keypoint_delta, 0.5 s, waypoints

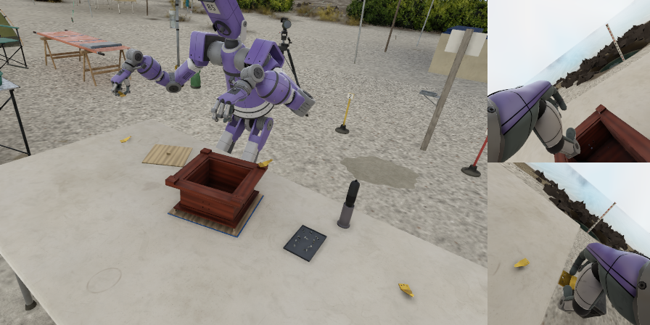R -607 572 1653, -2 100 -1, -62 -2 -78, 13, tips 18 28 106, 17 67 108, 6 45 63, -10 43 56. L -50 441 1060, -19 94 -29, 52 35 78, 24, tips 16 -20 107, 16 -74 108, 6 -43 74, -10 -40 66. Base. Camera 763, 4 49 87, 100 -7 0

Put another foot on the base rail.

R501500501492499487508500508t500506498i501494497m500500500r500500500 L501500500502502503498499495t500501500i500499499m500500500r500500500 B503551500
